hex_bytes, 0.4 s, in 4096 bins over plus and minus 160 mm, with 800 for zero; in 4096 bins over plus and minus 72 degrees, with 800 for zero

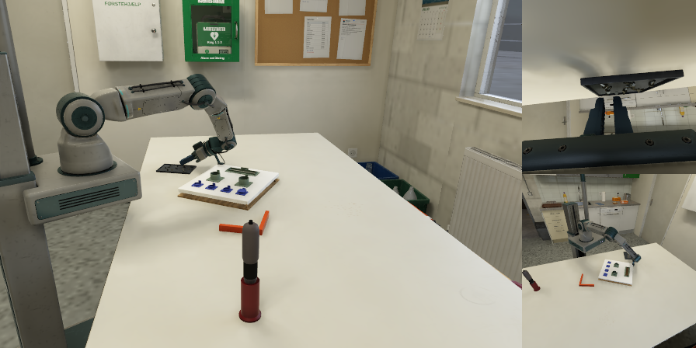R -328 539 1617, -87 48 11, -13 -1 -99, 12. Base. Camera 569, 1 34 94, 100 -2 0

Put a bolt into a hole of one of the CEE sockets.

80A80190B8038087F6E4D800800800
